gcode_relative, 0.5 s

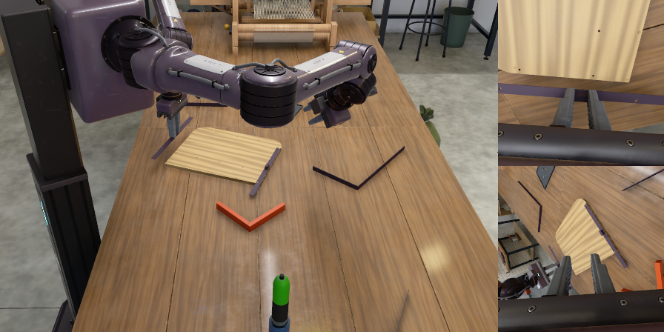R 484 -252 1012, 0 72 -70, 0 -70 -72, 25. L 260 128 835, -1 1 -100, -77 -63 0, 17. Base. Camera -245 -1170 1655, 42 71 -57, 86 -51 0

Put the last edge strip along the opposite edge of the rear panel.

T1 G91 G1 X1.0 Y-2.3 Z3.5 A-0.7 B-0.1 C-0.1 S25.0
T2 G91 G1 X-0.2 Y0.6 Z-8.6 A-0.1 B-0.2 C-0.3 S0.0
